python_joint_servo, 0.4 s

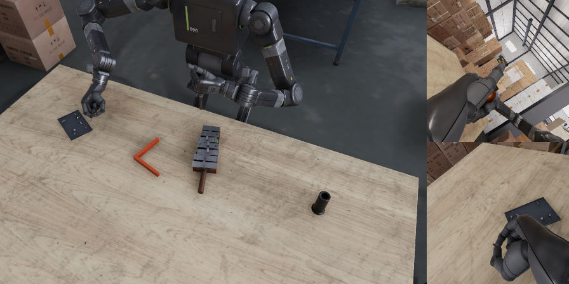R joints 42 68 -60 118 28 -56 143, 491 -280 94, 48 60 -64, 49 -79 -36, 0, tips 18 39 106, 19 52 107, 7 45 64, -10 42 57, -21 41 52. L joints 10 31 -8 127 119 -52 35, 314 62 339, -47 -85 21, -88 47 -9, 0, tips 67 -95 79, 22 -32 70, 5 -30 61, -11 -29 58, -29 -50 72. Torso joints 282. Base. Camera 1167 517 1083, -58 -25 -77, -40 91 1
right.servo_j([0.727, 1.191, -1.055, 2.064, 0.496, -0.971, 2.502])
right.gripper.move(0.000)
right.move_thumb(0.018, 0.039, 0.106)
right.move_index(0.019, 0.052, 0.107)
right.move_middle(0.007, 0.045, 0.064)
right.move_ring(-0.010, 0.042, 0.057)
right.move_little(-0.021, 0.041, 0.052)
left.servo_j([0.168, 0.539, -0.137, 2.208, 2.070, -0.902, 0.613])
left.gripper.move(0.000)
left.move_thumb(0.067, -0.095, 0.079)
left.move_index(0.022, -0.032, 0.070)
left.move_middle(0.005, -0.030, 0.061)
left.move_ring(-0.011, -0.029, 0.058)
left.move_little(-0.029, -0.050, 0.072)
torso.move(0.282)
base.move(0.000, 0.000, 0.000)

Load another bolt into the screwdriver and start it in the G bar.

right.servo_j([0.674, 1.181, -1.066, 2.068, 0.413, -0.644, 2.520])
right.gripper.move(0.001)
right.move_thumb(0.018, 0.041, 0.104)
right.move_index(0.020, 0.048, 0.105)
right.move_ring(-0.010, 0.042, 0.058)
right.move_little(-0.021, 0.040, 0.052)
left.servo_j([0.168, 0.539, -0.138, 2.207, 2.069, -0.904, 0.610])
left.move_thumb(0.064, -0.096, 0.080)
left.move_index(0.022, -0.035, 0.064)
left.move_middle(0.005, -0.033, 0.058)
left.move_ring(-0.011, -0.031, 0.056)
torso.move(0.283)
